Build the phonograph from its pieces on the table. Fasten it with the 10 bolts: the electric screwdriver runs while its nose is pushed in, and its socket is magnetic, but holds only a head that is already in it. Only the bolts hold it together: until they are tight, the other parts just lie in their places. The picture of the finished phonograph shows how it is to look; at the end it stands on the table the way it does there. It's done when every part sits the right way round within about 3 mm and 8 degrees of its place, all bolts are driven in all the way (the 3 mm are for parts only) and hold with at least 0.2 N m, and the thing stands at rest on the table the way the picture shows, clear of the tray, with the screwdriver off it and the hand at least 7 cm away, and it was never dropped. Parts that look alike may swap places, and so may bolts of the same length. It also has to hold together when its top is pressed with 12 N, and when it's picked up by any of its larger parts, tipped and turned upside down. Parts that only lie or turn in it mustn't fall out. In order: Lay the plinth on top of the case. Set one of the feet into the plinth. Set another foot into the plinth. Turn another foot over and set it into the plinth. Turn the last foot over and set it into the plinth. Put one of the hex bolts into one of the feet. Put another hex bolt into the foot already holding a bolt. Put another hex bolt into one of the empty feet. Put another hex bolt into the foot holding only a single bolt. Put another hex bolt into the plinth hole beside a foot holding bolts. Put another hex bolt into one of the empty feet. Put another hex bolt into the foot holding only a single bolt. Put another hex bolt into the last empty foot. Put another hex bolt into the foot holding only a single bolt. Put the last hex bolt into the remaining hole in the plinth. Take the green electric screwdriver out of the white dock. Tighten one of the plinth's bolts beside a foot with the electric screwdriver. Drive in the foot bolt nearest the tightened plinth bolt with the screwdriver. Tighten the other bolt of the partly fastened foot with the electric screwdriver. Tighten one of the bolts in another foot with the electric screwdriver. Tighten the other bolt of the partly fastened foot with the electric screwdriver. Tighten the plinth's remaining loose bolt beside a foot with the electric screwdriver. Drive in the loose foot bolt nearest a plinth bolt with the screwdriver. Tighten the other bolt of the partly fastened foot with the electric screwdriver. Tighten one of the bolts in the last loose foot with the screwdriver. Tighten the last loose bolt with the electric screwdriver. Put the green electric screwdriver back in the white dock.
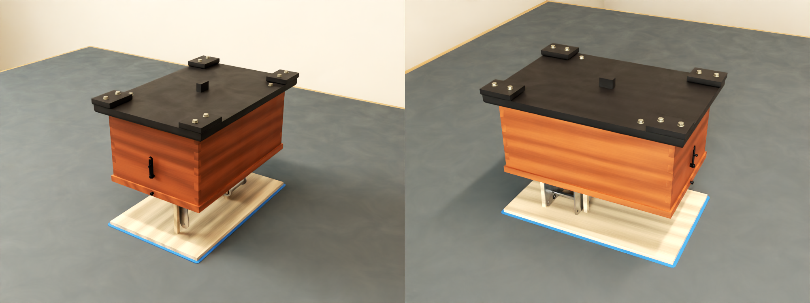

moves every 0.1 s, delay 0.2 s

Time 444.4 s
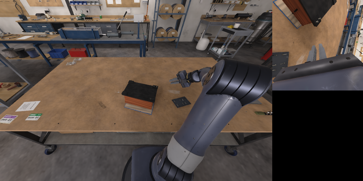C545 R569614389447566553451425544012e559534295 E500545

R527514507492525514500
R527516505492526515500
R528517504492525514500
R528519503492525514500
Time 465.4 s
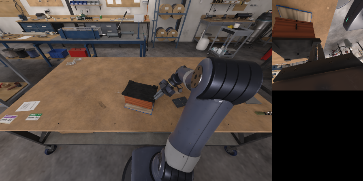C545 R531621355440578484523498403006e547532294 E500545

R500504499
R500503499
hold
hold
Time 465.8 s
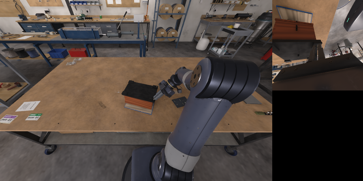C545 R531623355439578484523498403006e547532295 E500545

hold
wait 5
R500500500500500500514
R500500500500500500504
hold
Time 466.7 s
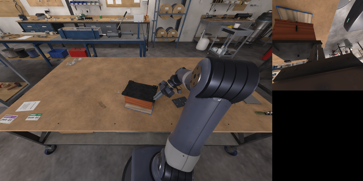C545 R531624355439578484523498403006e547532296 E500545

hold
hold
hold
hold
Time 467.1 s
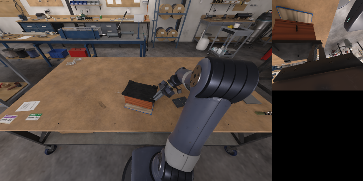C545 R531624355440578484523498403010e547533296 E500545

hold
hold
hold
hold
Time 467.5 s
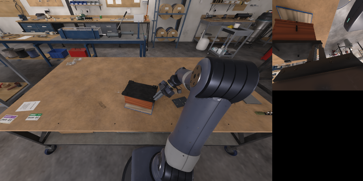C545 R531624355440578484523498403010e547533296 E500545

hold
hold
hold
hold
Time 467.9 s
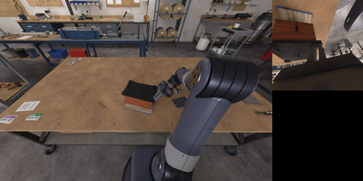C545 R531624355440578484523498403010e547533296 E500545

hold
hold
hold
hold
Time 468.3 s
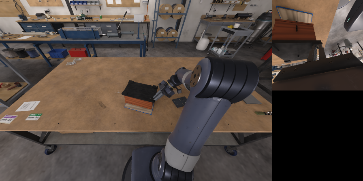C545 R531624355440578484523498403010e547533296 E500545

hold
hold
hold
hold
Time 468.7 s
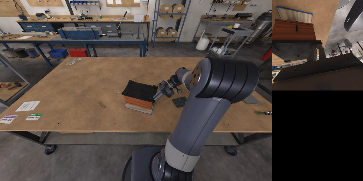C545 R531624355440578484523498403010e547533296 E500545

hold
hold
hold
hold
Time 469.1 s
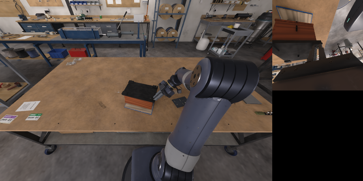C545 R531624355440578484523498403010e547533296 E500545

hold
hold
hold
hold
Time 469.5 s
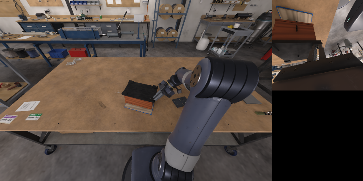C545 R531624355440578484523498403010e547533296 E500545

hold
hold
hold
hold
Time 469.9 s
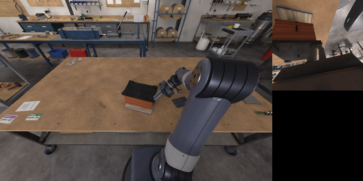C545 R531624355440578484523498403010e547533296 E500545

hold
hold
hold
hold
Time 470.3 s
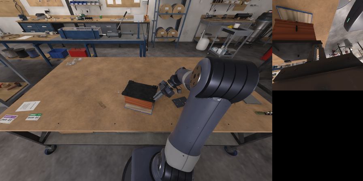C545 R531624355440578484523498403010e547533296 E500545

hold
hold
hold
hold
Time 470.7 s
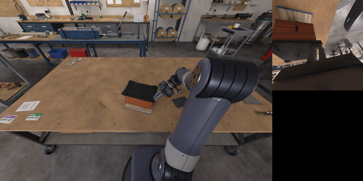C545 R531624355440578484523498403010e547533296 E500545

hold
hold
hold
hold
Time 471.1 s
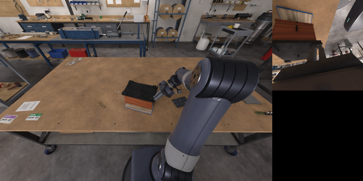C545 R531624355440578484523498403010e547533296 E500545

hold
hold
hold
hold
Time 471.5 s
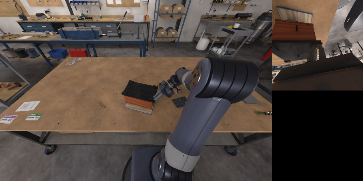C545 R531624355440578484523498403010e547533296 E500545

hold
hold
hold
R500499499
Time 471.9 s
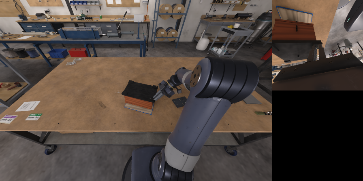C545 R531624355440578484523498403010e547533296 E500545

R501497499
R502494500
R503490501500501500500
R504487501499503500500
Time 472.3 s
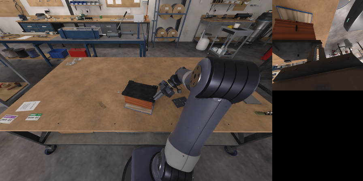C545 R531623355440578484523498403010e547532295 E500545

R506486503496507499500
R508485505494512499500
R509486507491518499500
R509489508489522499505
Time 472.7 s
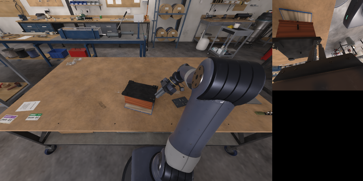C545 R533617357439578486515494401010e547532294 E500545

R510491508488524499500
R511492508487526499500
R511493510487526500497
R511495510487526501500
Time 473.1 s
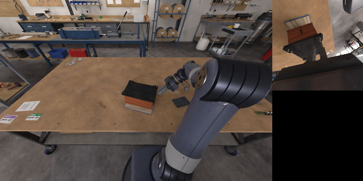C545 R538613360437578494481477405015e548531292 E500545

R511497510486526502500
R511498509486526503500
R511499510486526503500
R511499510486526504500
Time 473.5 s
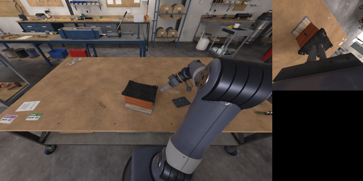C545 R543611365435576503447458426012e550531292 E500545

R512500510486526504500
R513501510486526505500
R513502510486526506500
R513503509486526506500
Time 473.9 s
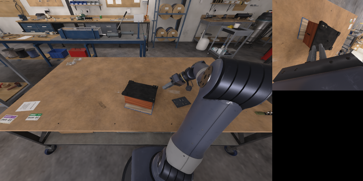C545 R549609368435574514426442465012e552531290 E500545

R514504509486526507500
R515505508486525507500
R515506509486524508500
R516508509486525509500
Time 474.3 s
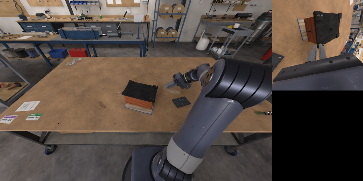C545 R556611372435572524428431509012e555532292 E500545

R516510508486525509500
R517512508486525509500
R517513508486525510500
R517514507487525510500
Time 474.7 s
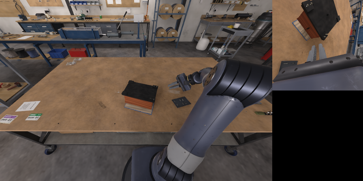C545 R563615376436569533449429549012e559534294 E500545

R517516506487524510500
R517516506487524511500
R518517505487524511500
R518518504487524511500
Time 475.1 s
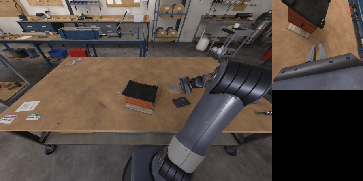C545 R570622379439567543483437576012e563536297 E500545

R519520504487524512500
R520521502487525512500
R520524500488524512500
R520526499488524512500
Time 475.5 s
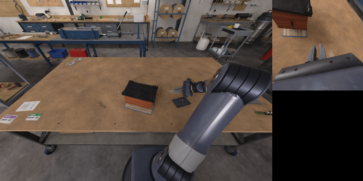C545 R579631381444566551524455586012e568539300 E500545

R519525498488524512500
R518526496488524513500
R517528494488524513500
R517530493488524512500
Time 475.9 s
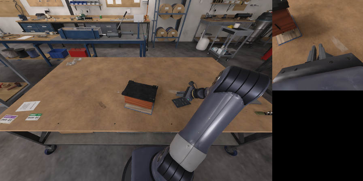C545 R588642380452566558562479576012e574543302 E500545

R516531492489522511500
R514530493490519510500
R511526493492515507500
R508520494495510505500
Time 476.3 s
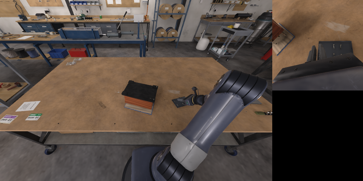C545 R595656378460568561586505551012e580548304 E500545

R504513496497505503500
R501508499499503501500
R500503500
hold
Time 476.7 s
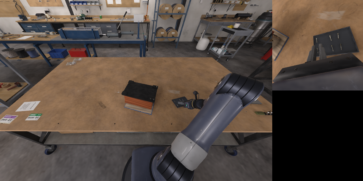C545 R598664376463569562591514539012e585553306 E500545

hold
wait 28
R498501502
R495502505
R492504510
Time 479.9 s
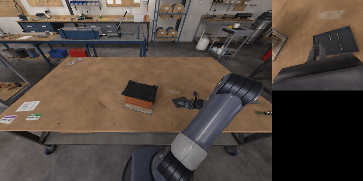C545 R598664376463569562591514538012e585553307 E500545

R490505516
R490505516
R491504512
R495502507
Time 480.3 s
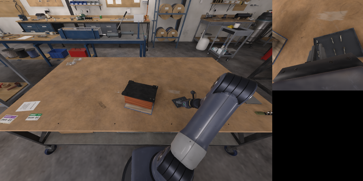C545 R595666381463569562591514538012e584555310 E500545

R497500503
hold
hold
hold
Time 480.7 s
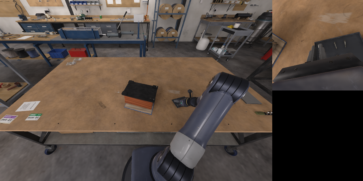C545 R592668384463569562591514538012e583556313 E500545

hold
hold
hold
R500500500
hold
hold
R500499499
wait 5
R500501500
R500502500
R500502499
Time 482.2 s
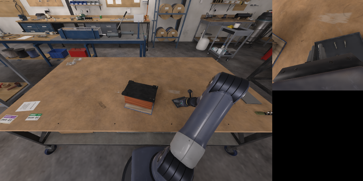C545 R592668384463569562591514538012e583556313 E500545

R501503499
R501503499
R500503500
R499503500
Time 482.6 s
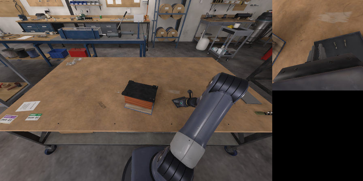C545 R593669384463569562591514538012e583557313 E500545

R500499499
hold
hold
R499500500
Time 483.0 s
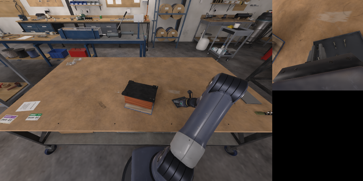C545 R593669384463569562591514538012e584558314 E500545

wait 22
R500499499500500500488
hold
hold
hold
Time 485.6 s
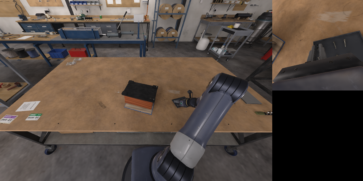C545 R593669384463569562591514538007e584558313 E500545

R499500500
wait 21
R500498499
R500496500
R500491503501499500500
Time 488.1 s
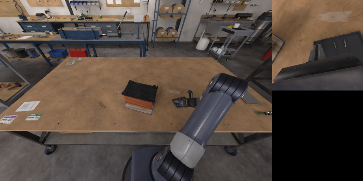C545 R593669384463569562591514538006e584558313 E500545

R499486508501498501500
R497480514502497502500
R494474521503495504500
R490470527503493505500
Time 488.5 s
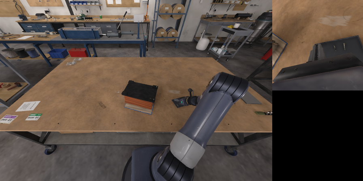C545 R592665387461568562590515540006e583556313 E500545

R486468531504490506500
R481465533503488507500
R478464532501487506500
R474463527499486505500
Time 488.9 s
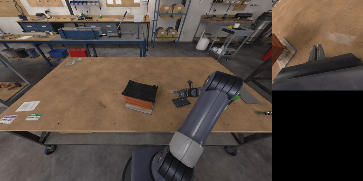C545 R588652399448562559583519552006e580557315 E500545

R471463522497485505500
R468464516495484504500
R465464511492484502500
R463465505489484499500
